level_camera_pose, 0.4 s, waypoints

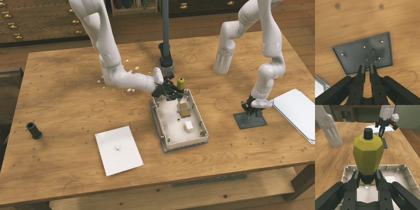R 94 948 815, 83 53 18, 22 -1 -98, 33. L 474 1080 793, 0 100 4, -100 0 7, 9. Camera 1131, 0 79 61, 100 0 0
R524737454583553518522499402033 L619770448500600504400500507009

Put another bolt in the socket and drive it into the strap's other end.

R523740454583553518522499402024 L619775448500600503400500503010
